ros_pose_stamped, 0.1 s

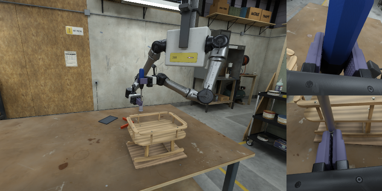R 372 -194 218, 42 88 -22, 90 -43 0, 2. L 389 -187 383, 88 -47 -2, -47 -88 0, 32. Base. Camera 1154 319 519, -82 -51 -25, -54 84 3
right_pose: {position: {x: 0.3725, y: -0.1937, z: 0.2179}, orientation: {x: -0.659, y: -0.419, z: -0.528, w: 0.334}}
right_gripper: {position: 0.0021}
left_pose: {position: {x: 0.3888, y: -0.1873, z: 0.3830}, orientation: {x: 0.692, y: -0.174, z: 0.680, w: 0.170}}
left_gripper: {position: 0.0318}
base: {forward: 0.0000, left: 0.0000, turn_left: 0.000}

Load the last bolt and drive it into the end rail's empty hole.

right_pose: {position: {x: 0.3730, y: -0.1942, z: 0.2230}, orientation: {x: -0.658, y: -0.418, z: -0.530, w: 0.335}}
right_gripper: {position: 0.0042}
left_pose: {position: {x: 0.3892, y: -0.1871, z: 0.3801}, orientation: {x: 0.692, y: -0.174, z: 0.680, w: 0.169}}
left_gripper: {position: 0.0199}
base: {forward: 0.0000, left: -0.0001, turn_left: 0.000}
